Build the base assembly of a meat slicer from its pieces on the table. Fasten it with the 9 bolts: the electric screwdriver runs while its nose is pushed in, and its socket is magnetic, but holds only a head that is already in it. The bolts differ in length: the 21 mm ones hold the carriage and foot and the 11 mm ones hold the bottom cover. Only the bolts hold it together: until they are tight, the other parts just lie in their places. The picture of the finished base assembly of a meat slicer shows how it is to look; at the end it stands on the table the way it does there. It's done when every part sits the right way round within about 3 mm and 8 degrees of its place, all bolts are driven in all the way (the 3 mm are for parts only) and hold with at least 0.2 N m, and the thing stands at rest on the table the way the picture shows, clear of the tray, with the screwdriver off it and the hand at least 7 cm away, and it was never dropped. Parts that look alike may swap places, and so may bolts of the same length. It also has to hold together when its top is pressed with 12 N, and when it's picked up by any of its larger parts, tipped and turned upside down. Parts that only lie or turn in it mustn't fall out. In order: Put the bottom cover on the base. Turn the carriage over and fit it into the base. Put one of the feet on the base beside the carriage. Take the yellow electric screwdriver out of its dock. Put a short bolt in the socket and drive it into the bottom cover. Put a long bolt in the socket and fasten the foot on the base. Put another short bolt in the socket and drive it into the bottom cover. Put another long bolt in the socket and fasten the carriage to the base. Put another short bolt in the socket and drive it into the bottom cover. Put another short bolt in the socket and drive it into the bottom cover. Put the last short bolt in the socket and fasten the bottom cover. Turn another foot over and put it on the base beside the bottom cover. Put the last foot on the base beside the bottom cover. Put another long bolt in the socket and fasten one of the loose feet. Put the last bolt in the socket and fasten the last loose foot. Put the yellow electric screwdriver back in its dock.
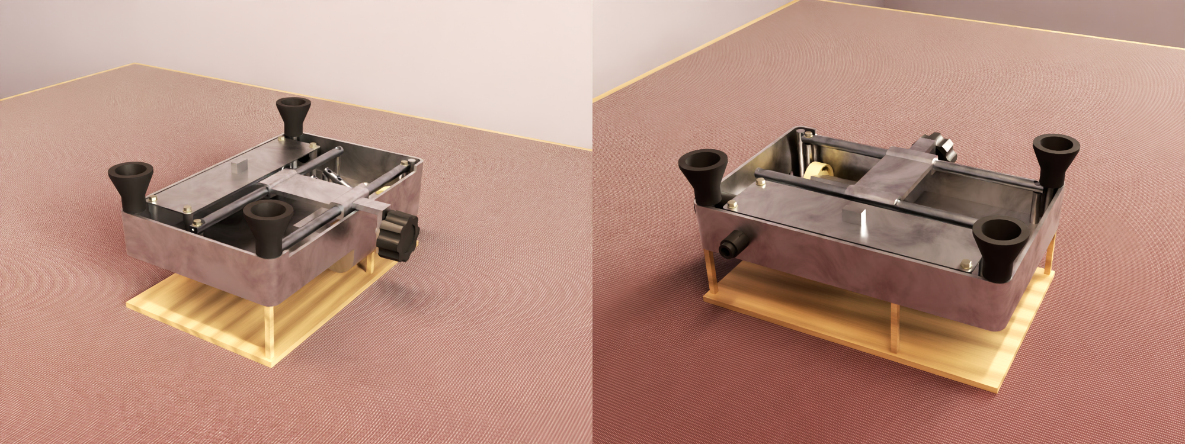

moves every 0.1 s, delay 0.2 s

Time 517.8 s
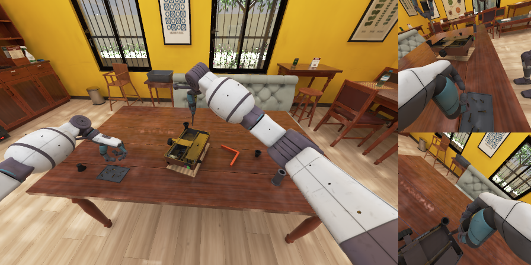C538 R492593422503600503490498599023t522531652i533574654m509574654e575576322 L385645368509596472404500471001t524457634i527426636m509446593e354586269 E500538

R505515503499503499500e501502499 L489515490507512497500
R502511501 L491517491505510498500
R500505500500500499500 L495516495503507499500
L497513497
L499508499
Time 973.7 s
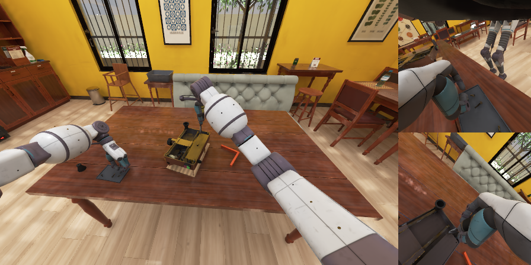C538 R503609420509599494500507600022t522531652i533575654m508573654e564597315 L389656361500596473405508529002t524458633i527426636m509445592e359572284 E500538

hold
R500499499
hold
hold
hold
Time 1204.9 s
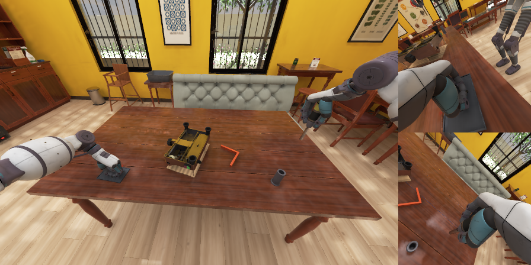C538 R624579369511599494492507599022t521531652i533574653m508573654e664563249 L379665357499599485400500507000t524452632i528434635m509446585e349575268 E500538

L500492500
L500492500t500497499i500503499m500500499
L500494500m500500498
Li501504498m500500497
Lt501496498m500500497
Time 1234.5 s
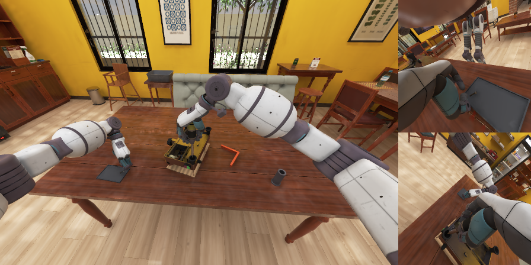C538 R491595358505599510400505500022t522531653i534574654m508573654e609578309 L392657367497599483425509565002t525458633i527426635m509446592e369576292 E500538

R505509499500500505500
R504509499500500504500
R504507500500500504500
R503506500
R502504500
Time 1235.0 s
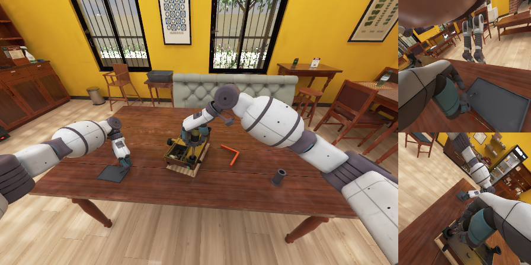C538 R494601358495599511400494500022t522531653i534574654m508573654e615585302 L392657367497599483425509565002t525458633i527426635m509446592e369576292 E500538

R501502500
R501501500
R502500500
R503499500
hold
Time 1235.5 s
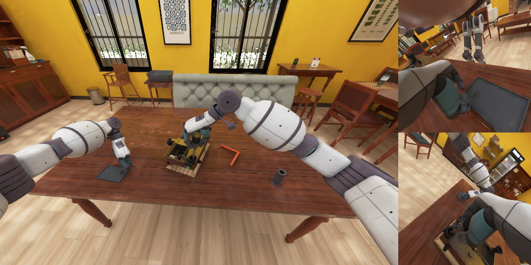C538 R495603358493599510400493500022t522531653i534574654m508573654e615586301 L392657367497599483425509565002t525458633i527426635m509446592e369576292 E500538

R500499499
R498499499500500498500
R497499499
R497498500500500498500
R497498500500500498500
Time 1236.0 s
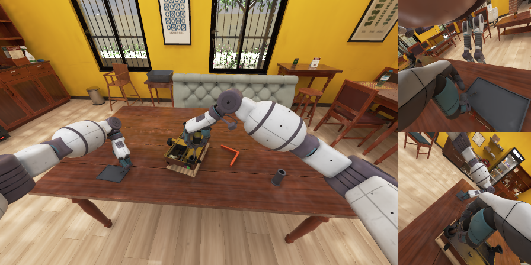C538 R495603358494599510400494500022t522531653i534574654m508573654e615586301 L392657367497599483425509565002t525458633i527426635m509446592e369576293 E500538

R497498500500500498500
R497498500500500498500
R497499500500500498500
R497499499500500498500
R497499499500500498500
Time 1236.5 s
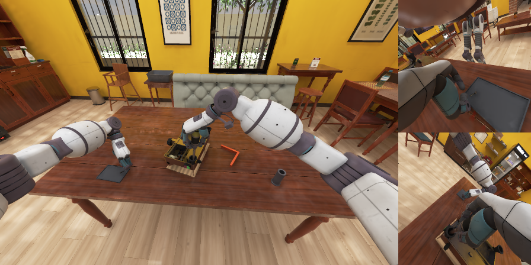C538 R494603358497599510400497500022t522531653i534574654m508573654e613585303 L392657367497599483425509565002t525458633i527426635m509446592e369576293 E500538

R498498499500500498500
R498498500500500498500
R497499500500500498500
R497499500500500498500
R497498500500500498500
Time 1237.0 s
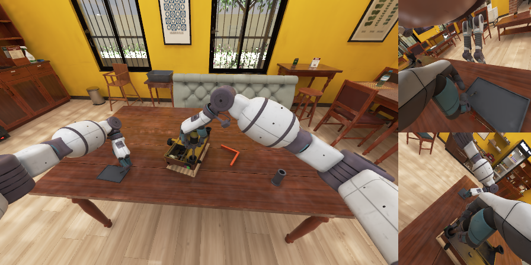C538 R493603358501599510400501500022t522531653i534574654m508573654e611583305 L392657367497599483425509565002t525458633i527426635m509446592e369576293 E500538

R497498500500500498500
R497498499500500498500
R497499499500500498500
R497499500500500498500
R498500500e498495503
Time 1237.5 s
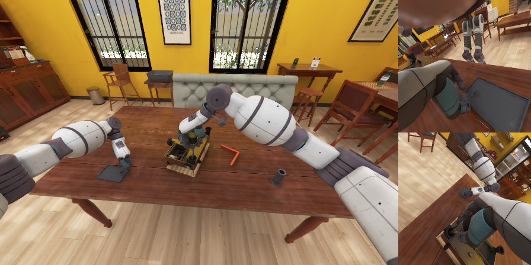C538 R492603358504599510400504500022t522531653i534574654m508573654e609582307 L392657367497599483425509565002t525458633i527426635m509446592e369576292 E500538

R499500500
hold
hold
R500499500
hold
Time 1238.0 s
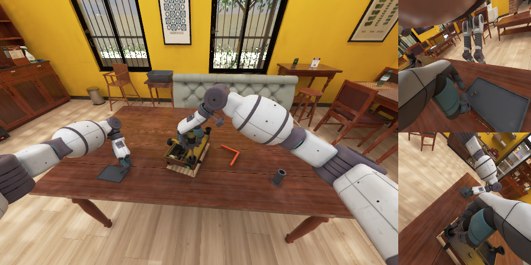C538 R491603358506599510400506500022t522531653i534574654m508573654e608581308 L392657367497599483425509565002t525458633i527426635m509446592e369576293 E500538

hold
hold
hold
hold
hold
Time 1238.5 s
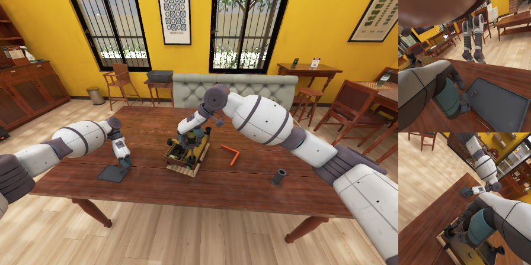C538 R491603358506599510400506500022t522531653i534574654m508573654e608581308 L392657367497599483425509565002t525458633i527426635m509446592e369576293 E500538

hold
hold
hold
hold
hold
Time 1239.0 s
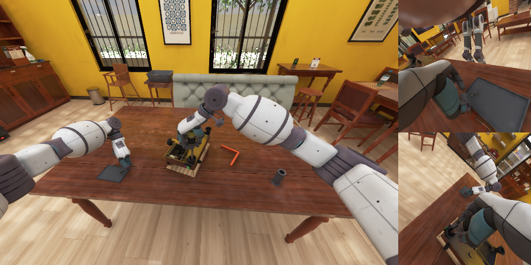C538 R491603358506599510400506500022t522531653i534574654m508573654e608581308 L392657367497599483425509565002t525458633i527426635m509446592e369576293 E500538

hold
hold
hold
hold
hold
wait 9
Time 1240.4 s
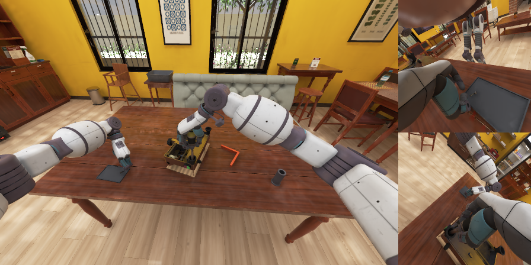C538 R491603358506599510400506500022t522531653i534574654m508573654e608581308 L392657367497599483425509565002t525458633i527426635m509446592e369576293 E500538

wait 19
Ri497486495
hold
R500500499
R500502499501500499500
R499504500
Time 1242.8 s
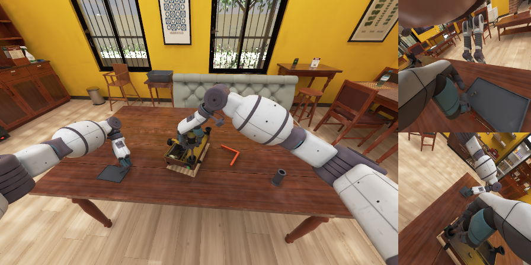C538 R491603358506599510400506500022t522531653i534574654m508573654e608581308 L392657367497599483425509565002t525458633i527426635m509446592e369576293 E500538

R499504500
R500503500500500499500
R501502500
hold
hold
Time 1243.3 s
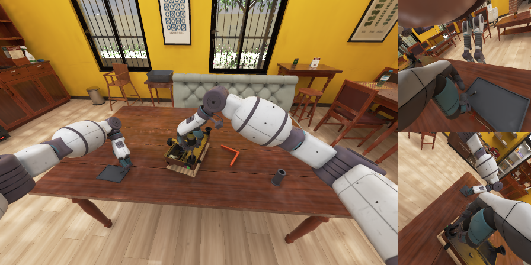C538 R491605358507599511400507500022t522531653i534574654m508573654e608582308 L392657367497599483425509565002t525458633i527426635m509446592e369576293 E500538

R500500499
R500502499
R500503499
R500504500
hold
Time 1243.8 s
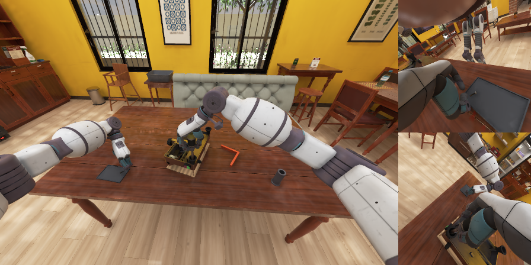C538 R491606358508599511400508500022t522531653i534574654m508573654e608582307 L392657367497599483425509565002t525458633i527426635m509446592e369576293 E500538

R500504500
hold
hold
R501503499
hold
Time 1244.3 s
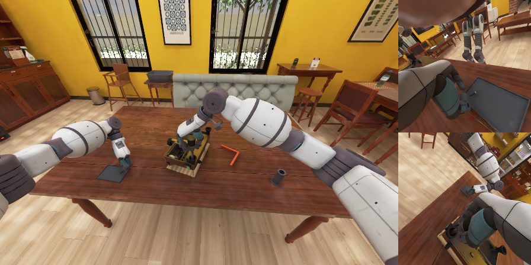C538 R491607358508599511400508500022t522531653i534574654m508573654e608582307 L392657367497599483425509565002t525458633i527426635m509446592e369576293 E500538

R501504500
R501504501
hold
hold
R500504501
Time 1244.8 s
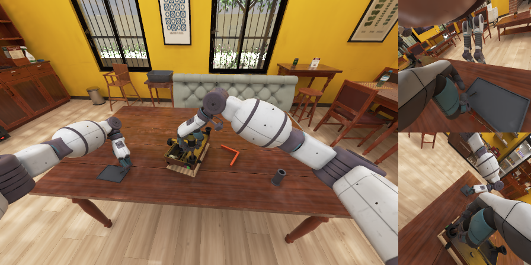C538 R491607358507599511400507500022t522531652i534574654m508573654e608583307 L392657367497599483425509565002t525458633i527426635m509446592e369576293 E500538

hold
hold
hold
R500504500
hold
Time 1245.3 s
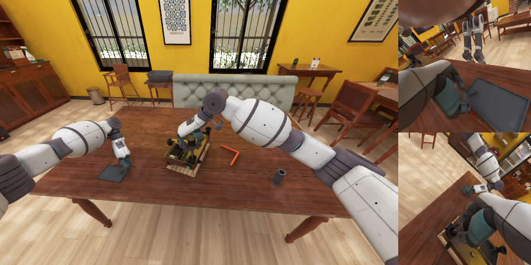C538 R491607359508599511400508500022t522531652i534574654m508573654e608583307 L392657367497599483425509565002t525458633i527426635m509446592e369576293 E500538

hold
hold
R501504501
hold
hold
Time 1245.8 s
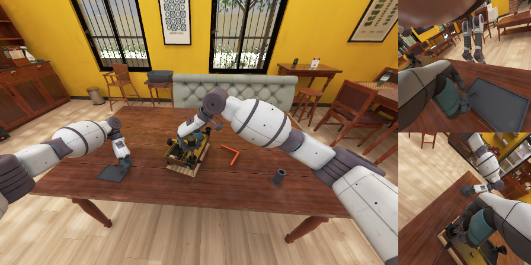C538 R491607359508599511400508500022t522531652i534574654m508573654e608583307 L392657367497599483425509565002t525458633i527426635m509446592e369576293 E500538

R500504500
hold
hold
hold
R501504500
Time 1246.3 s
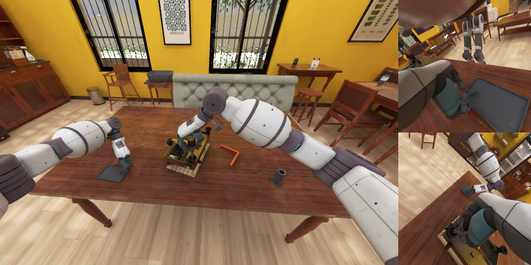C538 R491608359508599511400508500022t522531652i534574654m508573654e608583307 L392657367497599483425509565002t525458633i527426635m509446592e369576293 E500538

hold
hold
R500504500t503520495
hold
R500504500
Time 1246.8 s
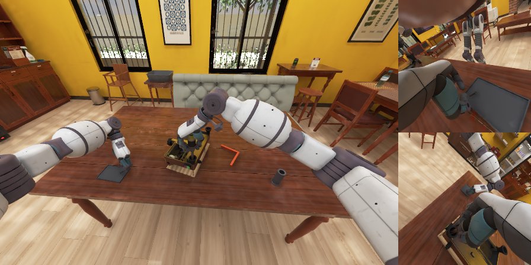C538 R491608358507599511400507500022t522531652i534574654m508573654e608583307 L392657367497599483425509565002t525458633i527426635m509446592e369576293 E500538

hold
R501504500
hold
R500504500
hold
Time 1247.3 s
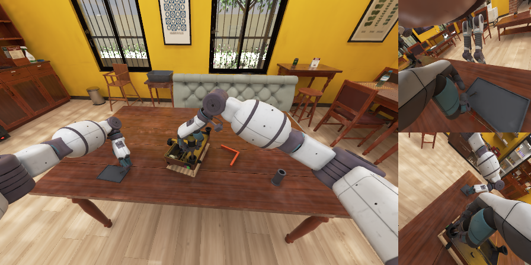C538 R491608358508599511400508500022t522531653i534574654m508573654e608583307 L392657367497599483425509565002t525458633i527426635m509446592e369576293 E500538

hold
hold
hold
hold
hold
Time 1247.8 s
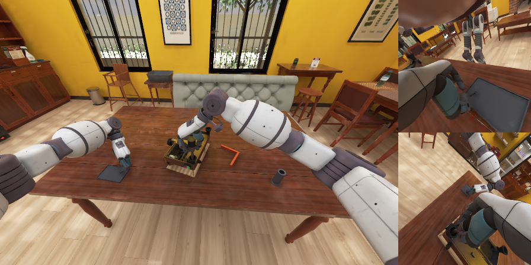C538 R491608358508599511400508500022t522531653i534574654m508573654e608583307 L392657367497599483425509565002t525458633i527426635m509446592e369576293 E500538

Rt509521494i497489495m500493497
hold
hold
Rm500495498
hold
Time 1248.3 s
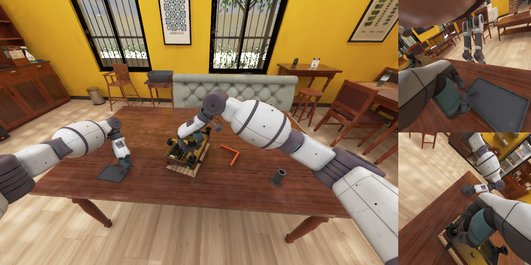C538 R491609358508599511400508500022t520531652i533573653m509574654e608583307 L392657367497599483425509565002t525458633i527426635m509446592e369576293 E500538

Rt505520495
hold
hold
hold
Rt506520495
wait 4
Rm499494498
hold
hold
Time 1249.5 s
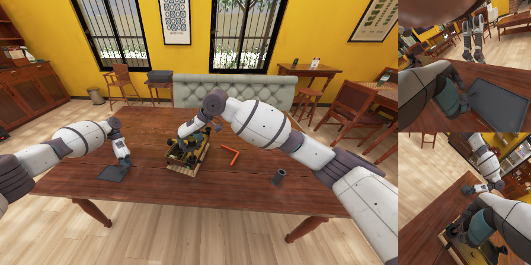C538 R491609358508599511400508500022t521531652i533574653m509574654e608583307 L392657367497599483425509565002t525458633i527426635m509446592e369576293 E500538

hold
hold
hold
hold
hold
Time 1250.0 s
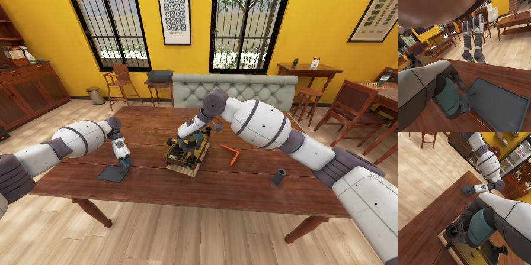C538 R491609358508599511400508500022t521531652i533574653m508573654e608583307 L392657367497599483425509565002t525458633i527426635m509446592e369576293 E500538

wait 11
L499501500
R501502501 L498502499
R500500501 L496504497
R500496500 L494507494500501501500
R500492500t504521494m500495497 L492510491e494499495
R500485500 L493511492
R500477500 L495509495
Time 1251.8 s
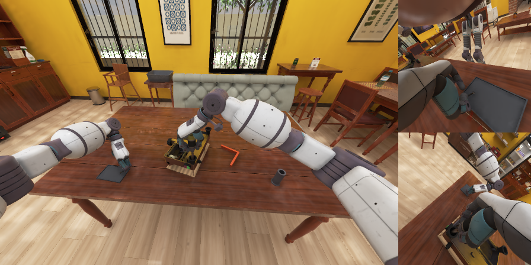C538 R491608358508599511400508500022t522531652i533574653m508573654e608583307 L391659365496599483425508566002t525458633i527426635m509446592e368576292 E500538

R500476499t504520495 L498509497
R500478499 L499508499
R500482500 L500505500
R500488500
R499494500 Lt499500501
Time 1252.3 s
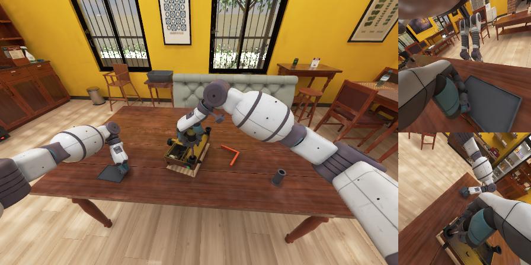C538 R491598358508599511400508500022t522531652i533574653m508573654e608578309 L389664363496598483425508566001t525458633i527426635m509446592e367577290 E500538

hold
Rt503520495
R500499500
hold
hold
hold
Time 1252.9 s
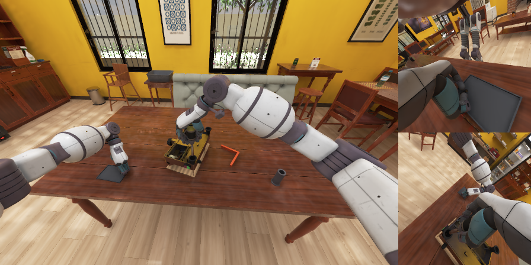C538 R491596358508599511400508500022t522531652i533574653m508573654e607577310 L389664363495599484425507566001t525458633i527426635m509446592e367577290 E500538

Lt499499500i500501500
Lt499495500i500504500
hold
Li501505500
Lt500496500i501505500
hold
Lt500496500i500503500
Lt500500499i500501499
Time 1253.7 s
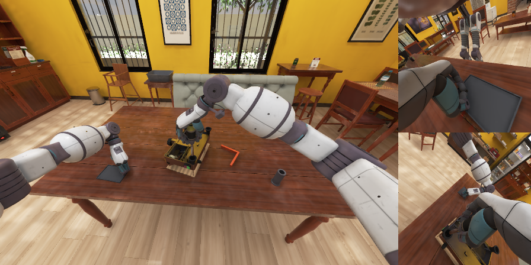C538 R491596358508599511400508500022t522531652i533574653m508573654e607577310 L389664363495599484425507566000t524453633i528432635m509446592e367577290 E500538

Lt500498498i500503498m500500498
Lm500501496
L500501500t500497499
Ri498487496 Li501504498m500500496
Lm500500496
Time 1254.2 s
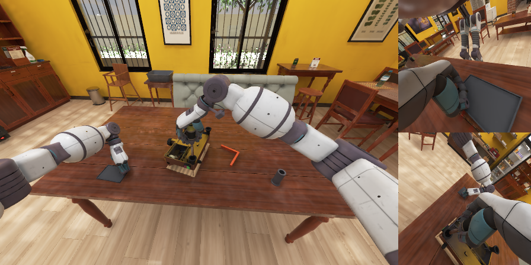C538 R491596358508599511400508500022t522531652i533574653m508573654e607577310 L389664363496599483425508566000t524451632i528433635m509446590e367577290 E500538

Lm500500496
Ri498487495 Lm500500496
Lm500500496
Lm500500496
hold
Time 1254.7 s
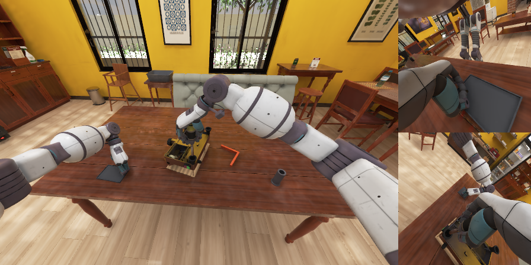C538 R491596358508599511400508500022t522531652i534574654m508573654e607577310 L389664363496599483425508566000t524451633i528433635m509446584e367577290 E500538

Lm500499498
L500498500m500498498
Rt503520494 L500495500
L500492500
L500491500
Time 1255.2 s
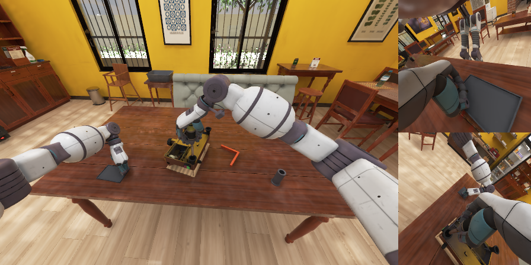C538 R491596358508599511400508500022t522531652i534574653m508573654e607577310 L389663363496599483425508566000t524451633i528434635m509445579e367577290 E500538

L500493500
hold
hold
hold
hold
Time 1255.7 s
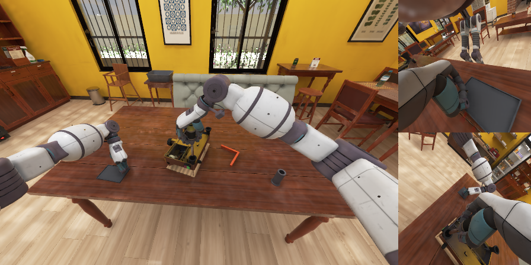C538 R491596358508599511400508500022t522531652i534574653m508573654e607577310 L389661363496599483425508566000t524451633i528434635m509444579e366576290 E500538

hold
L500500499
hold
Rt502520495
hold
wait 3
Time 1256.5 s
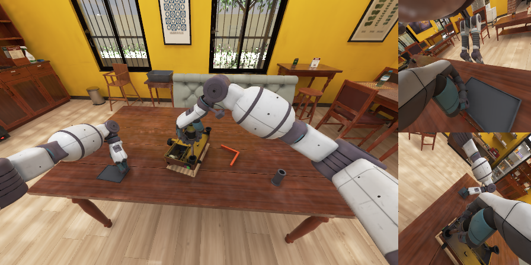C538 R491596358508599511400508500022t521531652i534574653m508573654e607577310 L389661363496598483425508566000t524451633i528434635m509444579e366576290 E500538

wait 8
Rt503520495
hold
Li501504498
Lt501497499
hold
hold
hold
hold
hold
